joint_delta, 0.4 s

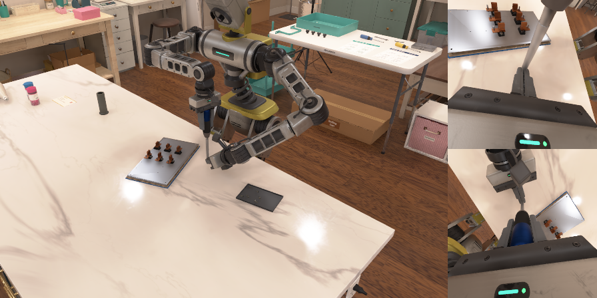R joints 94 -10 -88 80 -86 91 9, 359 141 976, 0 2 -100, 99 -15 0, 31. L joints 66 64 -102 101 -38 43 -99, 361 154 821, -7 -82 -56, -100 9 0, 0. Torso joints 400. Base. Camera 1246 1035 1683, -62 -56 -54, -67 74 0

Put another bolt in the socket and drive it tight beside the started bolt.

R499499500497499501442469 L500501500501500500499499 B500500500
